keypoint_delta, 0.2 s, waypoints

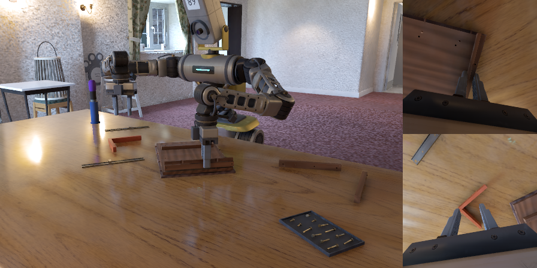R -314 271 1348, 0 100 0, 99 0 -13, 43. L 14 356 989, -1 100 0, 18 0 -98, 13. Base. Camera 1151, 0 26 97, 100 0 0

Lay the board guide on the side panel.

R499499499 L498504499498500511502500485 B500500500
